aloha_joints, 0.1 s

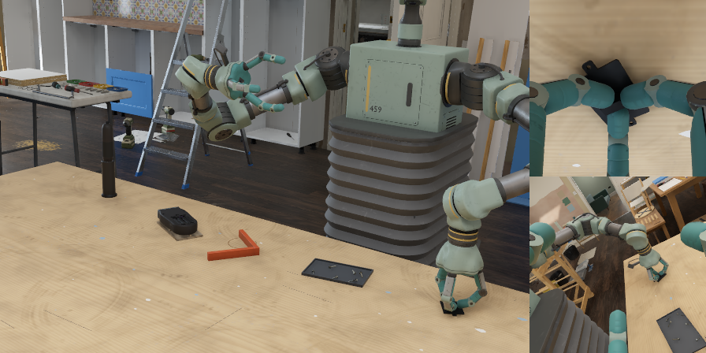R joints 50 43 -21 102 -70 79 -98, 476 -128 426, -1 100 0, 50 1 -87, 110, tips 0 -63 146, 55 32 147, -55 32 146. L joints 71 59 -96 101 -129 84 141, 452 352 6, 0 0 -100, -50 86 0, 8, tips 0 12 132, 11 -6 133, -11 -6 132. Torso joints 351. Base. Camera 1780 799 689, -78 -56 -29, -59 81 3
[1.246, 1.025, -1.675, 1.757, -2.244, 1.460, 2.463, 0.06, 0.000, 0.012, 0.132, 0.011, -0.006, 0.133, -0.011, -0.006, 0.132, 0.873, 0.744, -0.368, 1.776, -1.227, 1.376, -1.714, 0.77, 0.000, -0.063, 0.146, 0.055, 0.032, 0.147, -0.055, 0.032, 0.146, 0.351, 0.000, 0.000, 0.000]

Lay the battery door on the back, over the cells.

[1.246, 1.025, -1.675, 1.757, -2.244, 1.460, 2.463, 0.00, 0.000, 0.011, 0.132, 0.008, -0.005, 0.131, -0.008, -0.005, 0.130, 0.872, 0.744, -0.367, 1.776, -1.227, 1.376, -1.714, 0.77, 0.000, -0.062, 0.146, 0.055, 0.032, 0.147, -0.055, 0.032, 0.146, 0.351, 0.000, 0.000, 0.000]
